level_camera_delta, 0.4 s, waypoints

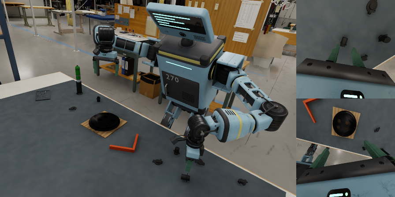R -200 379 984, 0 100 0, -99 0 14, 110. L 234 616 580, 0 100 1, 21 -1 98, 38. Base. Camera 1466, 4 47 88, 100 -10 0

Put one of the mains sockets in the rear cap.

R500500500 L493574497500512500500 B500500500
